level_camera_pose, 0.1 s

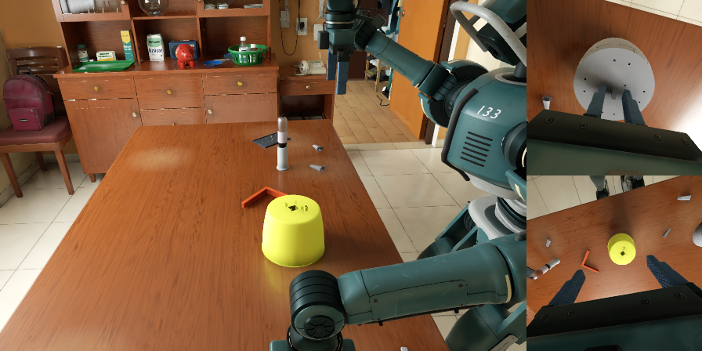R 164 252 913, 0 100 0, 3 0 -100, 110. L 52 562 329, 0 100 0, -100 0 -1, 30. Base. Camera 716, -1 48 88, 100 3 0
R541563478500600500503500400110 L513640332500600500400500499030 B500500500

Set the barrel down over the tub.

L513640332500600500400500499000
